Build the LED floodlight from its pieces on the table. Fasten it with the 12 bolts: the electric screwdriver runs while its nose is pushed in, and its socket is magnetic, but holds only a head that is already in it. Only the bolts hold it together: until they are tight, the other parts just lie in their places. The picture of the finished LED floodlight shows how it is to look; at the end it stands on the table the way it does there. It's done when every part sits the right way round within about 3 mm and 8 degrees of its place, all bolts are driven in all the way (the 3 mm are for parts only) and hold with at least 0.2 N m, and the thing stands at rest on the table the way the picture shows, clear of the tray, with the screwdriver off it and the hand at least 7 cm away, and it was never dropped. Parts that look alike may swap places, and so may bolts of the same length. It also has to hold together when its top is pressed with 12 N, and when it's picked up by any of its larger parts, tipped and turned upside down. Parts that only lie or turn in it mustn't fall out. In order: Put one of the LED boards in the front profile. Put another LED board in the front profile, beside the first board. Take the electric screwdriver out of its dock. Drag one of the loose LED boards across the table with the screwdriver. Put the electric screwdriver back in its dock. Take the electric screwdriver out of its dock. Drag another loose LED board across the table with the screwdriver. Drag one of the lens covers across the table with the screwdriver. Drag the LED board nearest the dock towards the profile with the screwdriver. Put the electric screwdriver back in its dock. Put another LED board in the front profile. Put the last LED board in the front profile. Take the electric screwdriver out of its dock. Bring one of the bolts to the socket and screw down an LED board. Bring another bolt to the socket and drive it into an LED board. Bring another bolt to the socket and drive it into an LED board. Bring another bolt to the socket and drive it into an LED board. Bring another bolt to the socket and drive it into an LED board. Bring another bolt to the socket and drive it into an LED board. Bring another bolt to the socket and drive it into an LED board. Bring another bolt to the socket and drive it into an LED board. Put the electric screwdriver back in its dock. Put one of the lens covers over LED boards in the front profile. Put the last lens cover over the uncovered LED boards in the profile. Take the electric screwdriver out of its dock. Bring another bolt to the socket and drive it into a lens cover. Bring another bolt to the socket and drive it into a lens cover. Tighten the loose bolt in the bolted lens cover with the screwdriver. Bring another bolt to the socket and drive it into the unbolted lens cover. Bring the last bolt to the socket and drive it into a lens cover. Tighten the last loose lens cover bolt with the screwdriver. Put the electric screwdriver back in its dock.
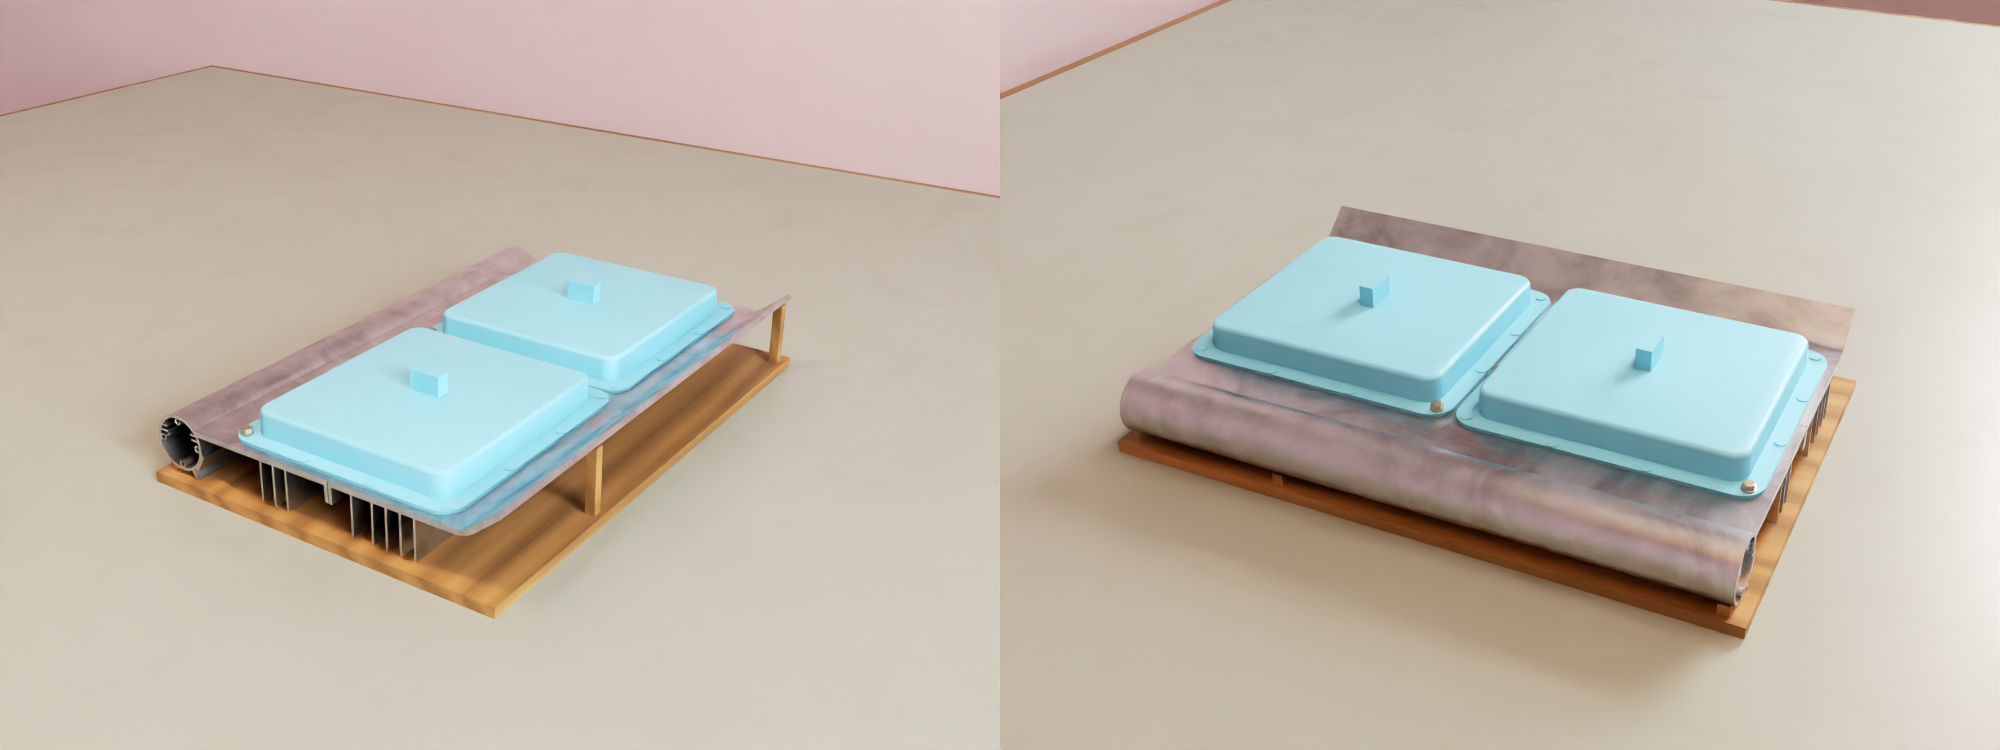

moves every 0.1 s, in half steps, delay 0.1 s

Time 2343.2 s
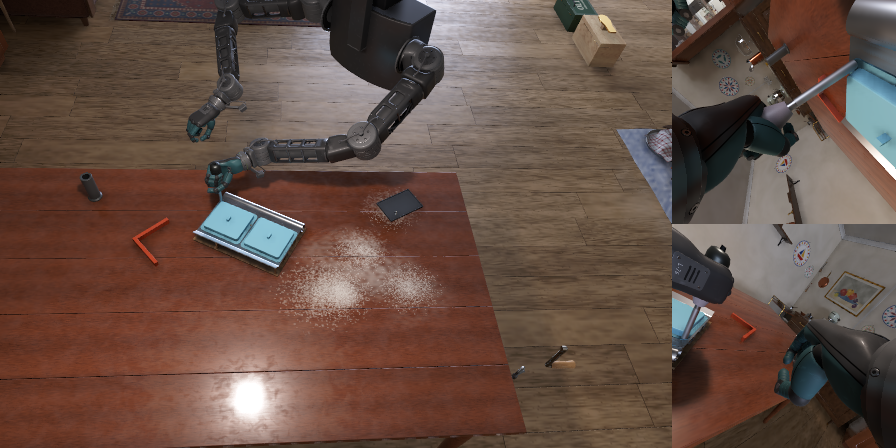C553 R407818566472591468441458431003t517534607i518560608m507543574r490541566e425759686 L427814507473506404596495473000t536438603i519466572m506467571r491470566e548778537

L504476498499498503500
L506462494503496505500
L516442484510492510500m499489490e517478473
L531436474518488513500
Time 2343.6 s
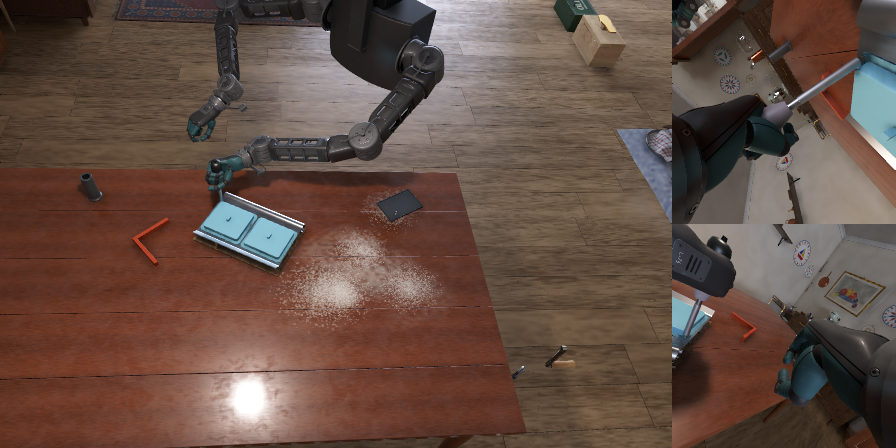C553 R407818566472591468441458431003t517534607i518560608m507543574r490541566e425759686 L428810507474506404596497474000t536438603i520465572m506467571r491470566e549777536

R512506493499506494500 L554454466522486515500r499490486
R529514487496514484500 L575482462526486518500
R554524478495522473500 L588500457526484518500e577512461
R576532472494532464500 L589498454526484518500i501490485
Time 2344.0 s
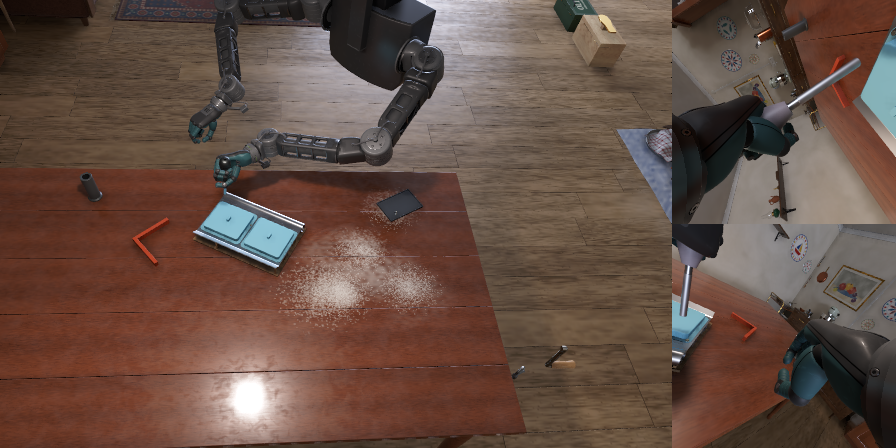C553 R410819565476592468435460435003t517534607i518560608m507543574r490541566e425760684 L439801500482519404598511484000t536438603i520466572m505467571r491470566e560776528

R589532472492540461500e507536437 L590502456527484520500
R597532477495544462500 L592506459527484520500
R602528483497544465500 L595510462527484520500i502490485
R607528492501544468500e523544429 L595510462527482520500e584504484
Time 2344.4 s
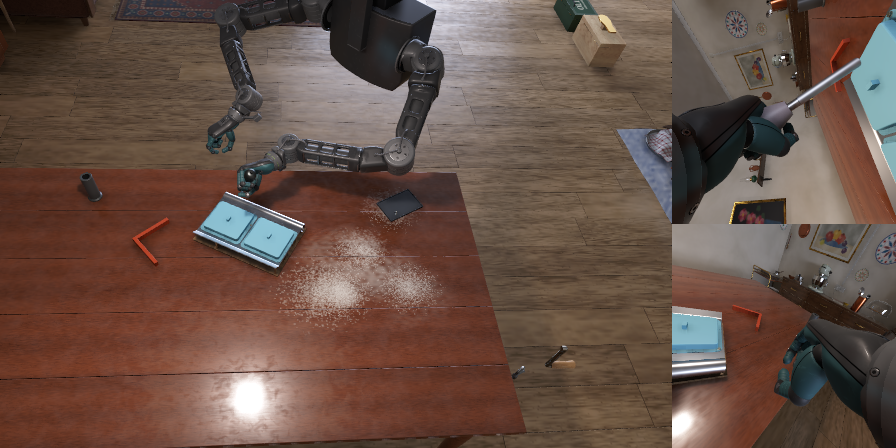C553 R431827559495595468409482462003t517534607i518560608m507543574r490541566e428770668 L461803490489537408596529501000t536438603i519466572m505467571r491470566e582779520

R607524504502546474500 L597512465528482519500
R605518514503548480500 L596514471528482519500
R605510525506548485500e540546435 L598520474528482519500
R602504533507546492500 L597522477529482521500
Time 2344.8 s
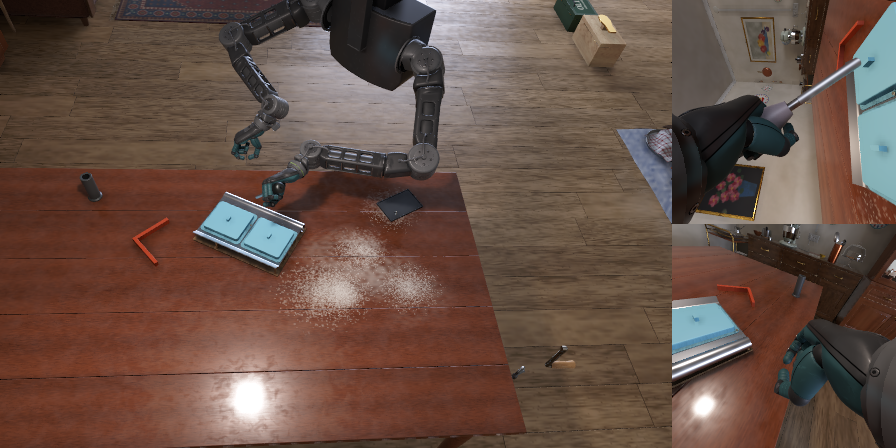C553 R452831560501595468400498491003t517534607i518560608m507543574r490541566e433778657 L480806484494552415590539517000t536438603i520466572m505467571r491470565e596779519

R582498530506538499500 L595520478528482521500
R562498526504528503500e524510448 L594522481527484520500m500488490r499490486e583484505
R534498516502516504500e506486460 L578518485525486516500
R507496505502506504500 L557512487520488512500
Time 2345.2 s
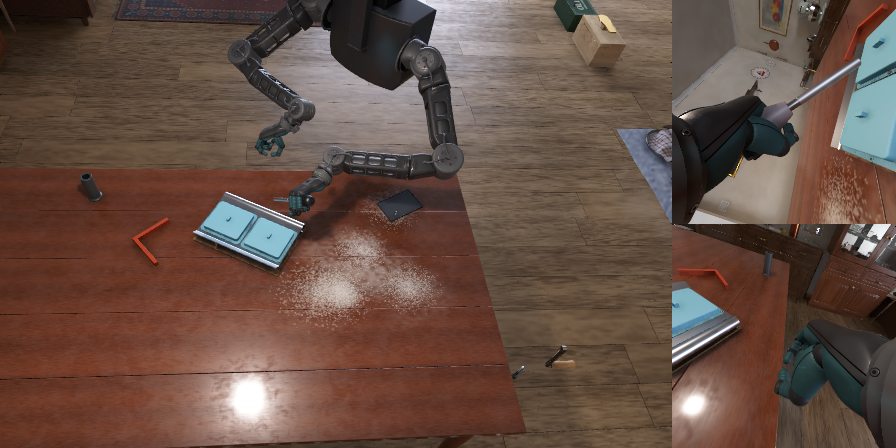C553 R471831567495596472402501520003t517534607i518560608m507543574r490541566e440784644 L503812479494569428579547539000t536438603i520466572m505467571r491470565e618776520

L530506493511492508500
L512502498
hold
R499500498 L499498498
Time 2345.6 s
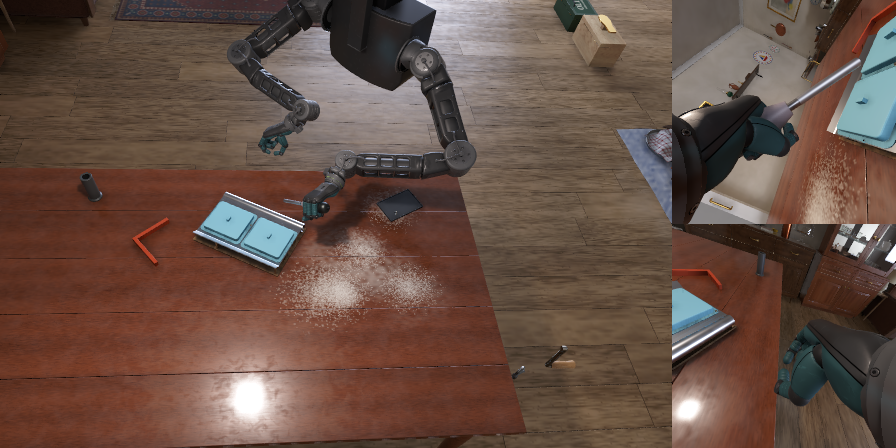C553 R471831568494596473402500522003t517534607i518560608m507543574r490541566e440783643 L509814478494573432575548546000t536438603i520466572m505467571r491470565e622775521

hold
hold
hold
B500500502
B500500509
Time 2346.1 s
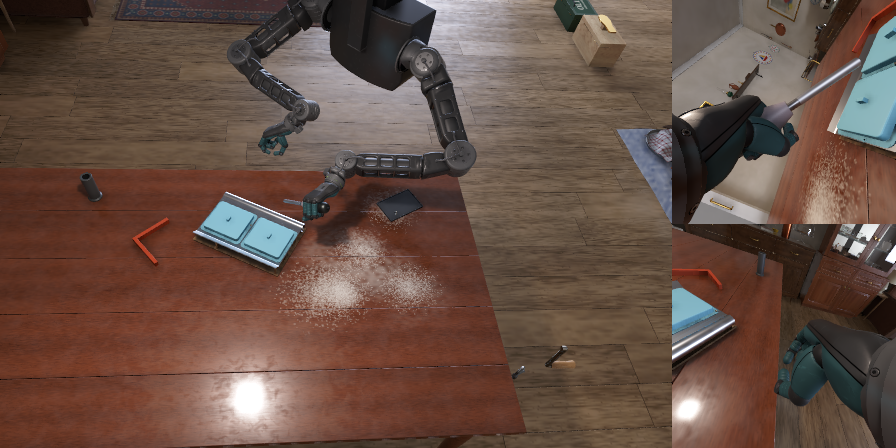C553 R471831567494596473402500522003t517534607i518560608m507543574r490541566e440783643 L509814478494573432575548546000t536438603i520466572m505467571r491470565e622775521

B500500518
Lm501489490 B500500528
B500500536
B500500544
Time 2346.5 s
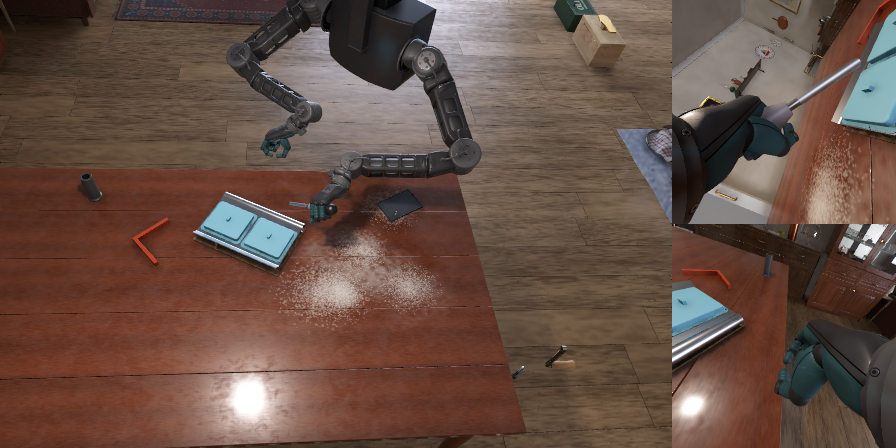C553 R476831562496596473401500515003t517534607i518560608m507543574r490541566e440783634 L519814475499573432572548550000t536438603i520466572m506467571r491470565e631775526

B500500552
B500500559
Lm500488490 B500500565
B500500570
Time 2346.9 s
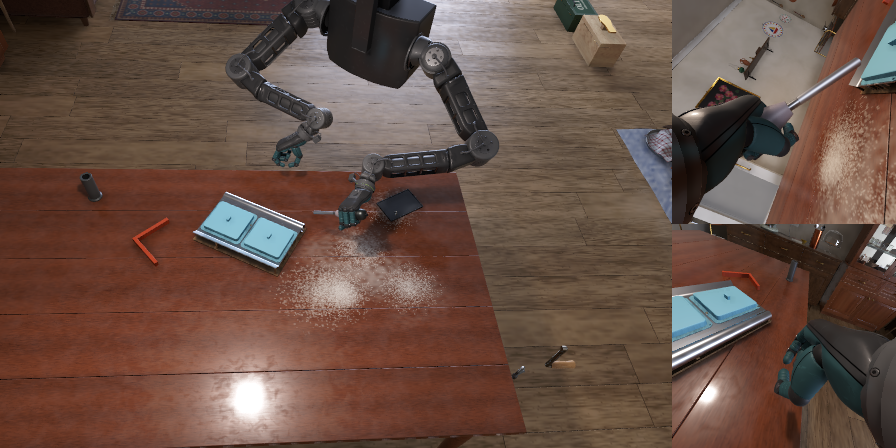C553 R487831552499596472400500502003t517534607i518560608m507543574r490541566e442783620 L542814472508573432564548560000t536438603i520466572m506467571r491470565e644775536

B500500575
Lm499489490 B500500578
B500500581
B500500582
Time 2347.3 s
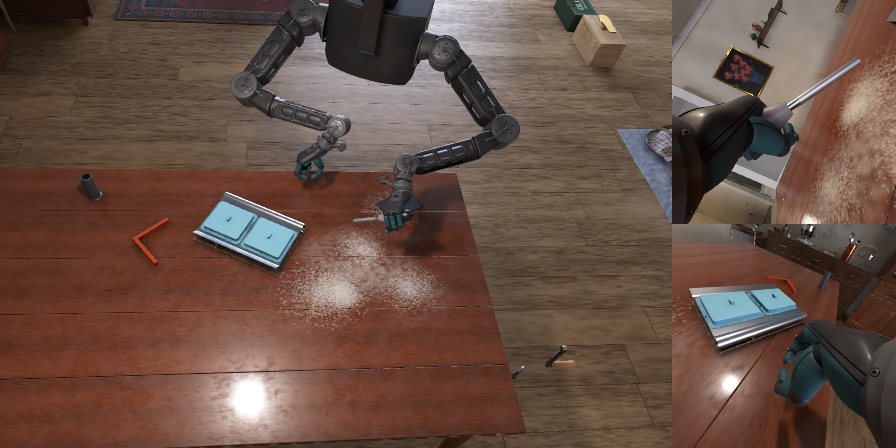C553 R511831537506596473403500477003t517534607i518560608m507543574r490541566e452783588 L585813473524573437547548574000t536438603i520466572m505467571r491470565e670775564

B500500582
B500500582
B500500580
B500500577
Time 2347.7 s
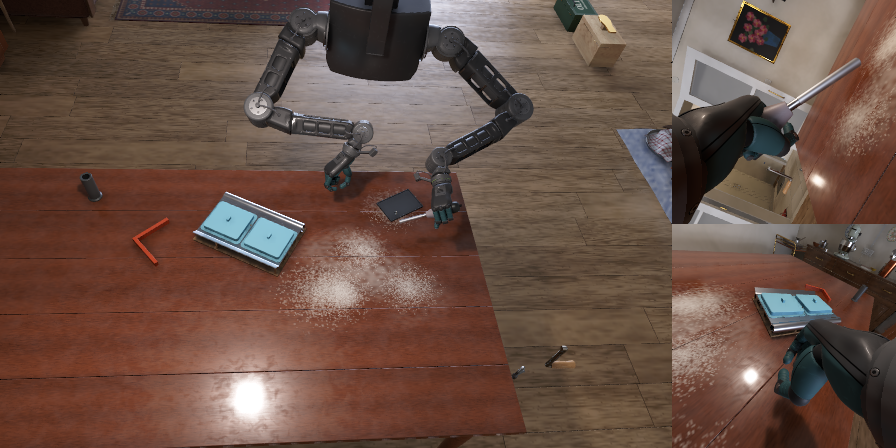C553 R538831529513596475411500454003t517534607i518560608m507543574r490541566e468783564 L625814485539573444528548583000t536438603i520466572m505467571r491470565e685775594

B500500573
B500500569
B500500564
B500500557
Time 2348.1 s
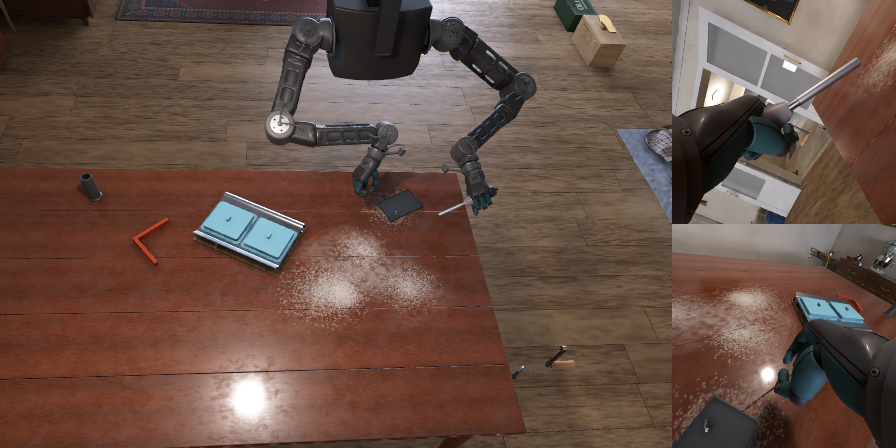C553 R563831527518596479424500436003t517534607i518560608m507543574r490541566e486783547 L657814503550573454509548587000t536438603i520466572m505467571r491470565e691775622

B500500549
L497498499501500502500 B500500542
Li501490486 B500500534
R500500500 L500498500 B500500525
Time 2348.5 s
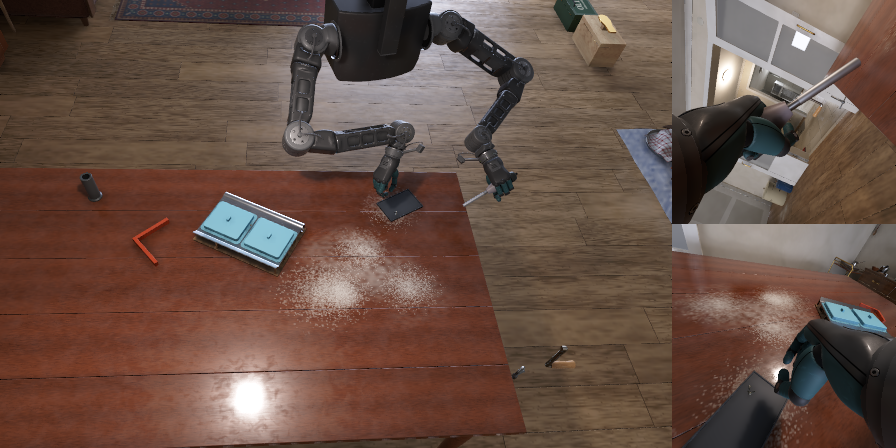C553 R579831529521596481433500425003t517534607i518560608m507543574r490541566e499783539 L675814519556574462497548588000t536438603i520466572m505467571r491470565e693775639

B500500516
hold
Lm500488490
hold
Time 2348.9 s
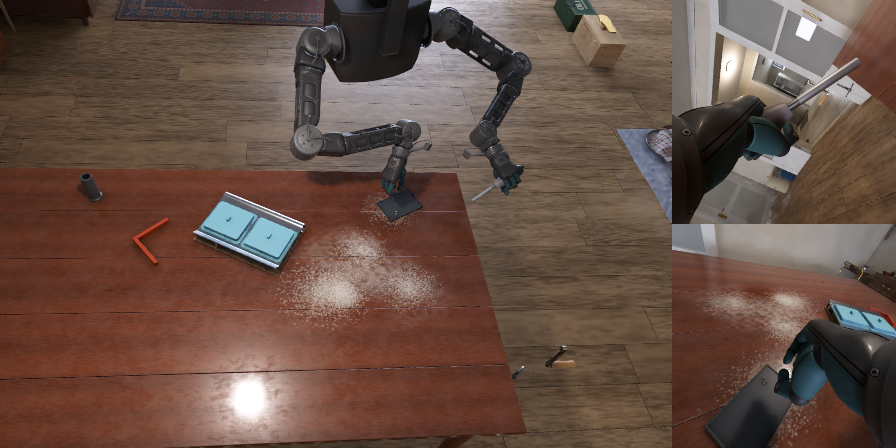C553 R583831530521596482437500423003t517534607i518560608m507543574r490541566e502783537 L680814524557574464493548588000t536438603i519466572m505467571r491470565e693775643

hold
hold
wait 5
L500500500500500500500
Li502490486
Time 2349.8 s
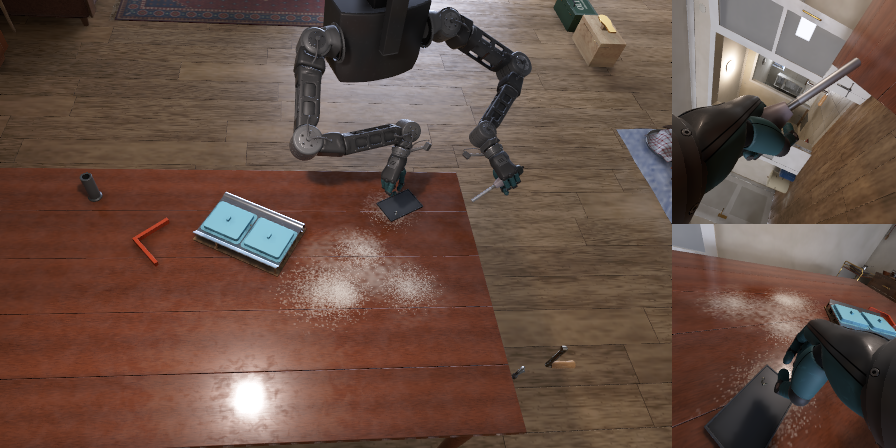C553 R583831530521596482436500423003t517534607i518560608m507543574r490541566e502783537 L680814524557574464493548587000t536438603i519466572m505467571r491470565e693775643

Lm501488490
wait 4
Lm500488490
R500490500e502484492
R500474500e507462480
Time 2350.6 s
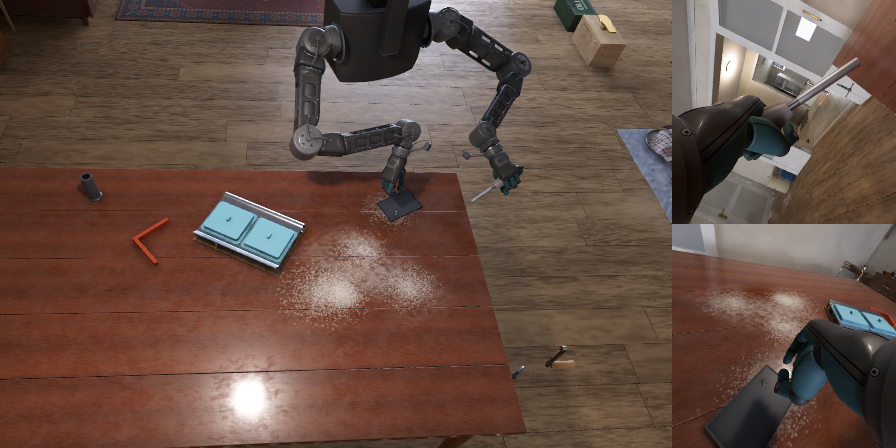C553 R583831530521596482436500423003t517534607i518560608m507543574r490541566e502782536 L680814524558573464493548587000t536438603i520466572m506467571r491470565e693775643

R501490497e505468484 Lm499489490
R500532496
R497570499503502501500
R492588502e499528514
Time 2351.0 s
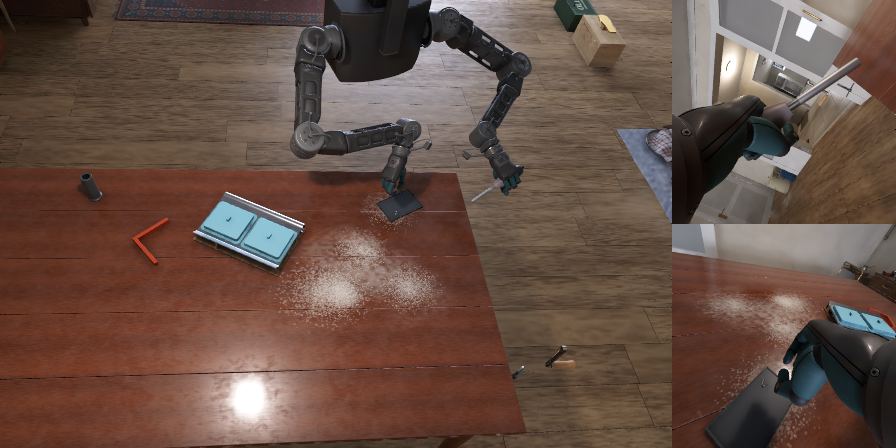C553 R583831529521596482436500423003t517534607i518560608m507543574r490541566e502779535 L680814523558573464493548587000t536438603i520466572m505467571r491470565e693775643

R492582502
R496562500
R500536500
R500514500
